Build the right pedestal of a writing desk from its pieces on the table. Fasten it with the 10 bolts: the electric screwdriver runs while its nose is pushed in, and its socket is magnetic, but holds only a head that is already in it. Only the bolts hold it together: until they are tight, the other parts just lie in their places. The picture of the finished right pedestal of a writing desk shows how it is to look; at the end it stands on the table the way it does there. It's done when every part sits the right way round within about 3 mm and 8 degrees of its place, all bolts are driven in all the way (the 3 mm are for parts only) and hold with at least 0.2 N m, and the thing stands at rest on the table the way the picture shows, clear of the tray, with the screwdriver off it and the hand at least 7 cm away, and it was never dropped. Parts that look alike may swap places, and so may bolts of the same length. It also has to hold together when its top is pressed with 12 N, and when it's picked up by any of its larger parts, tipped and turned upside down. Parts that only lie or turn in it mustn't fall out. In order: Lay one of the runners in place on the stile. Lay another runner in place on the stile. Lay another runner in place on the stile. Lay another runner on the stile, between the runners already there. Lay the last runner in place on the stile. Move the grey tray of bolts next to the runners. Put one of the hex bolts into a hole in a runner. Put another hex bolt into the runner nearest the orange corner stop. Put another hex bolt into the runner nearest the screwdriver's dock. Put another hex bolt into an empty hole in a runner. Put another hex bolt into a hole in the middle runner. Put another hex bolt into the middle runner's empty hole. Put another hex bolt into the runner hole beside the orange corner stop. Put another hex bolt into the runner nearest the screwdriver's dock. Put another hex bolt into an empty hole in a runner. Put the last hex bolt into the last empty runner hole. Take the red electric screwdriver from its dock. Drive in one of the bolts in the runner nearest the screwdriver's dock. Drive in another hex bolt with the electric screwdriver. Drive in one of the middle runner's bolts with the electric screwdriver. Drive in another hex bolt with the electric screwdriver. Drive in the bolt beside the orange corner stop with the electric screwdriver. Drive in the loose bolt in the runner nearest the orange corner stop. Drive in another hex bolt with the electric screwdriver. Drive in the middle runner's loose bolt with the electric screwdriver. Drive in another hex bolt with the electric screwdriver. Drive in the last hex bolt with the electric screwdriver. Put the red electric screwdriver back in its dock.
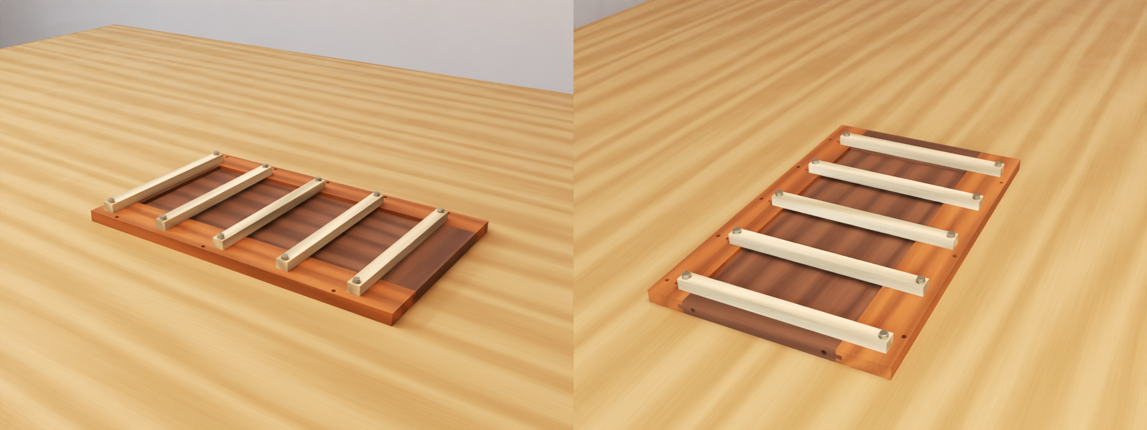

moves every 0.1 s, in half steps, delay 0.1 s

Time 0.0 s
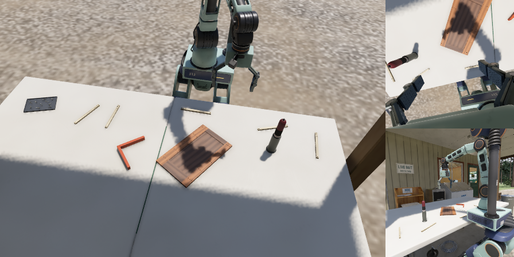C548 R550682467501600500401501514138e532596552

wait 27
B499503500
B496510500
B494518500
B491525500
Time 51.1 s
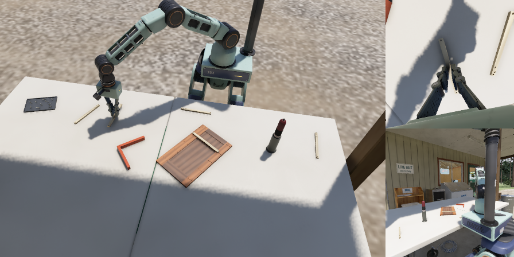C548 R417748493500600500402500521010e488639531

R544476470500484500500
R562486456501480498500
R577494446501476498500
R580498443500474500500
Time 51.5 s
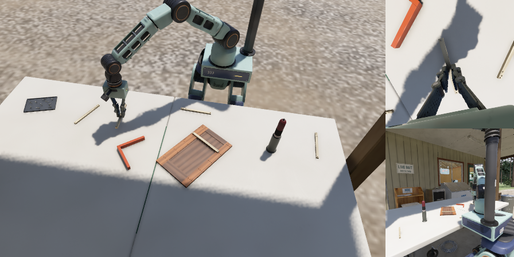C548 R429744485500600500400500508010e493633530

R581498441500472500500
R583498440501472498500
R583498442501472498500
R583502442500472500500
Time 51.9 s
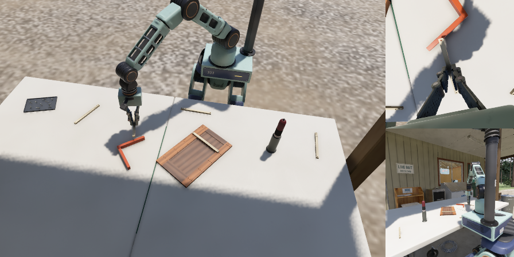C548 R447743472500600501401500487010e501628525

R583502442500472500500
R584502443500472500500
R583500442498472499500
R583498440498472499500
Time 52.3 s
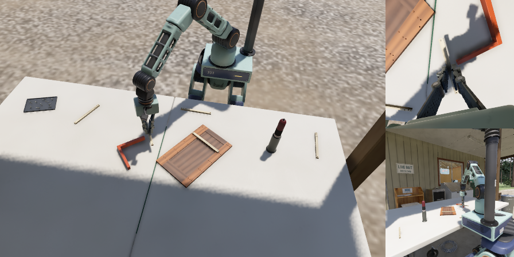C548 R465744460499600501406500466010e509625521

R585498436500472500500
R585498436500472500500
R582498437500472500500
R581496439501472498500
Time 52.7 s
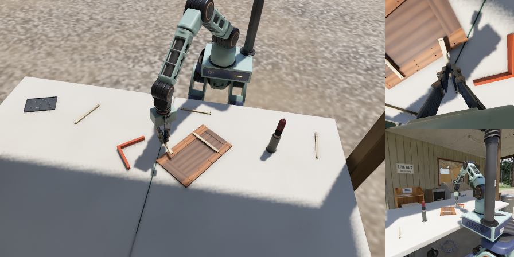C548 R484743446499600500415499447010e516626515

R581498441501472498500
R578500442498474499500
R568506451498478499500
R552516466500484500500
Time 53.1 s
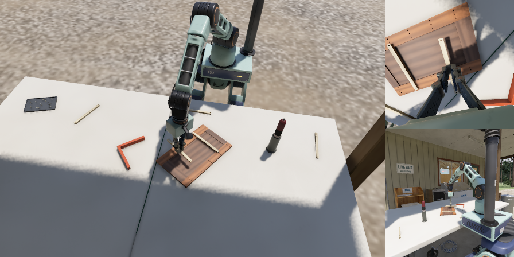C548 R501743434500600500427500431010e522628509

R532522478498490499500
R514524491
R503520499500498500500
R498512499
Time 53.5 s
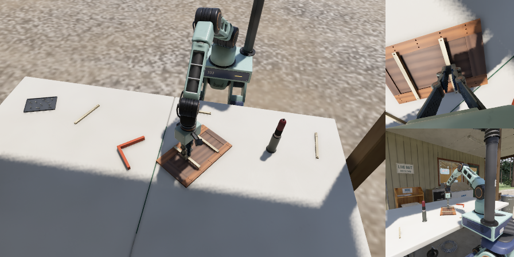C548 R507748430500600500432500427010e524632505

R498506499
hold
hold
R500500500
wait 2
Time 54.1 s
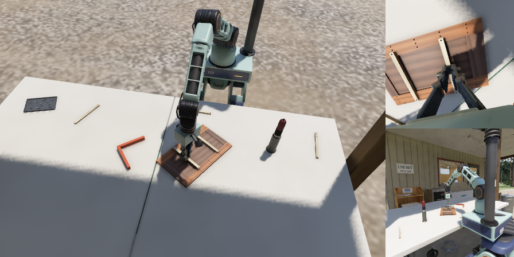C548 R507749430500600500432500427010e524633504

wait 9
R501502498
R501504498
R500506500
R500506500
hold
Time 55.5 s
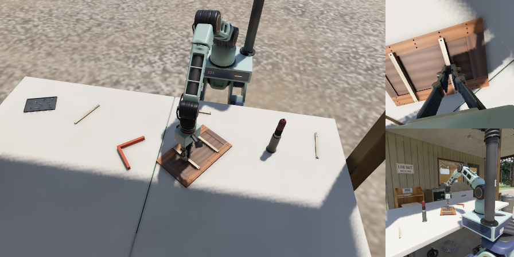C548 R507750429500600500432500427010e524633504

R500502500
R500502500
hold
hold
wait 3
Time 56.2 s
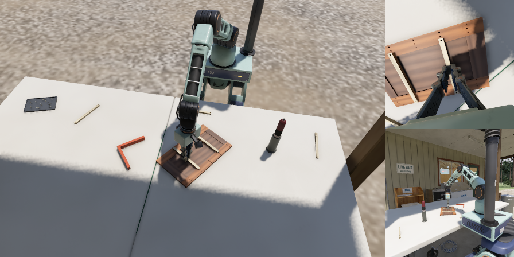C548 R507750429500600500432500427010e524633504

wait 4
R500502500500500500514
R500502500500500500508
hold
hold
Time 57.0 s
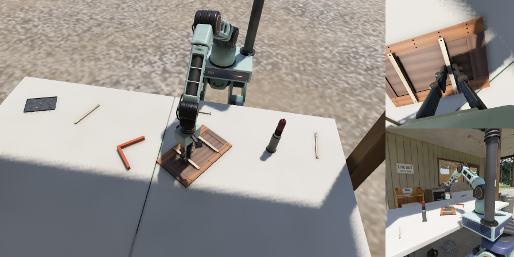C548 R507750429500600500432500427018e524633504

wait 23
R500498500
R500492500
R506482502
R514474508500498500500
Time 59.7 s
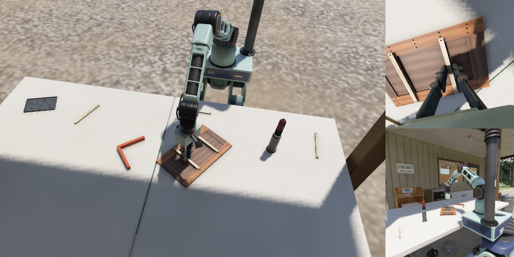C548 R507750429500600500432500427018e524633504

R528472517500496500506
R545476528499496502500
R565484538500494500500
R581490546502492501500
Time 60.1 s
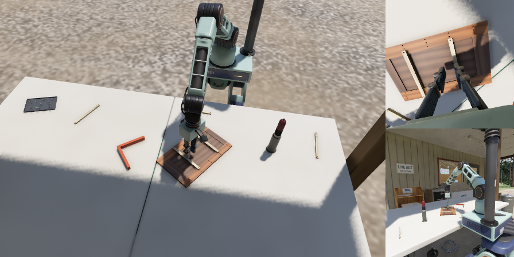C548 R513744433499600500434499425024e527627508

R586496548502492501500
R593498549500490500500
R593498549501490498500
R593500549503492499500
